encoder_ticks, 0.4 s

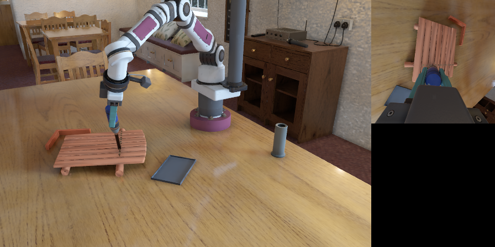R joints -31 47 67 -54 96 27, 445 146 171, 3 -46 -89, -32 -85 43, 30. Camera 664 1038 550, -43 -81 -41, -88 47 -1
1700,2583,2810,1435,3143,2352,30

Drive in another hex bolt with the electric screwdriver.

1707,2554,2833,1447,3125,2355,20
